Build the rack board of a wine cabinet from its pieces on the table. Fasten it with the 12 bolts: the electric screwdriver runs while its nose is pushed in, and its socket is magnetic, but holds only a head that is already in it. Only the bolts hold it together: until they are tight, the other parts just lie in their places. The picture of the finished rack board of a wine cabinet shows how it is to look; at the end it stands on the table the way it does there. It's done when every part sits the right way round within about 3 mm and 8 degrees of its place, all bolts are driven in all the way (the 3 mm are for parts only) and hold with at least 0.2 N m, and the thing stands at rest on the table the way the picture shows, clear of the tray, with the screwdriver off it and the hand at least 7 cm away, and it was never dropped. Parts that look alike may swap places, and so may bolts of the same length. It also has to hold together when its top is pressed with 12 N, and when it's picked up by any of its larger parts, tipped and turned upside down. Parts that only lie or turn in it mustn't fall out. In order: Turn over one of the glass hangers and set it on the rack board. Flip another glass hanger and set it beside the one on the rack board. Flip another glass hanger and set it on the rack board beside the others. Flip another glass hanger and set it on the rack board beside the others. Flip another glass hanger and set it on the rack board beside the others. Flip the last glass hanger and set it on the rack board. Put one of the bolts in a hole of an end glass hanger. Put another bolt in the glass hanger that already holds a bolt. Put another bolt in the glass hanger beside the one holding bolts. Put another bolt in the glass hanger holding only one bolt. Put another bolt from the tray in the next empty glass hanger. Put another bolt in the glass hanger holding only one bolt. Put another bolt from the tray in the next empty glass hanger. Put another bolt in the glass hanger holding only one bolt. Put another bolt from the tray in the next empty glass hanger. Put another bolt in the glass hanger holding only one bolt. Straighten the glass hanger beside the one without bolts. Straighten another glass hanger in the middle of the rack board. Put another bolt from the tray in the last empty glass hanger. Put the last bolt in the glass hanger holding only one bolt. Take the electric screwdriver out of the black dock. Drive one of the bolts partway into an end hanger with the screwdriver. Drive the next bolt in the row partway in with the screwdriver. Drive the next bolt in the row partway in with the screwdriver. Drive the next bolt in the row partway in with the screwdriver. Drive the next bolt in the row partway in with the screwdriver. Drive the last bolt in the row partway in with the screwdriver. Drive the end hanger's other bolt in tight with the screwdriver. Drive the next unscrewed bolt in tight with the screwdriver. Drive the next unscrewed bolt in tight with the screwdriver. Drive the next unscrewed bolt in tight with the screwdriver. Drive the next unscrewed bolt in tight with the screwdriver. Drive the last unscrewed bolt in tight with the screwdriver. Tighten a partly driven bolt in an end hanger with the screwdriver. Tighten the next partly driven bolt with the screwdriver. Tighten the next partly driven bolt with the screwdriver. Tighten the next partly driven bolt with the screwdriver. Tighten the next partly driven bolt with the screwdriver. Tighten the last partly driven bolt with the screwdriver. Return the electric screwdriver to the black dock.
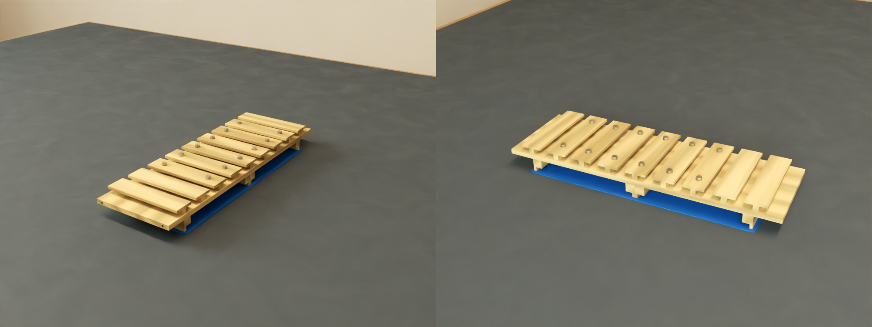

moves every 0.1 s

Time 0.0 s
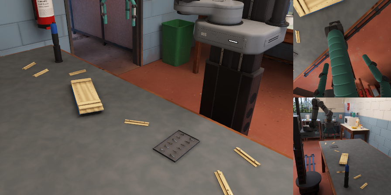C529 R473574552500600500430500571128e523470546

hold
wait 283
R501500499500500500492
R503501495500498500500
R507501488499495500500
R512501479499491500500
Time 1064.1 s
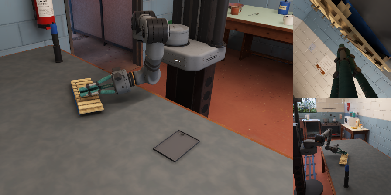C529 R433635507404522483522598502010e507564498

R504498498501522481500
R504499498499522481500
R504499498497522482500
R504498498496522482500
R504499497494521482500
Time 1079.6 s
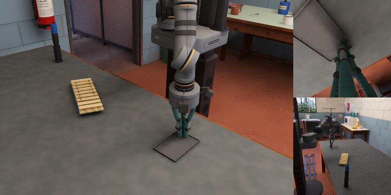C529 R533648455507599509421499562010e527525479

hold
hold
hold
R500500500500499500497
hold
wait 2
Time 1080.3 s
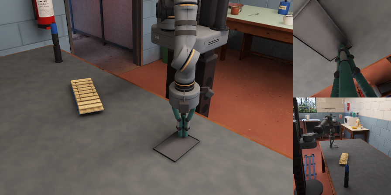C529 R533648455507599509421499561006e527525479

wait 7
R500499500
R499499499
R498500498
R497500498
R498500498
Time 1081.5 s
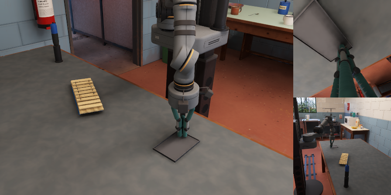C529 R532648454507599509421499561006e526525479

R498501498
R499501498
hold
R499500499500500500504
hold
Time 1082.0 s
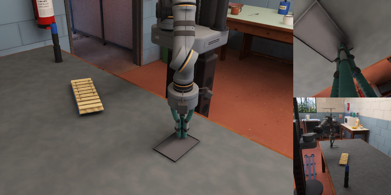C529 R532648453507599509421499561011e526525479

hold
hold
R501500501499500500500
R501501501496501499500
R500501500494501498500
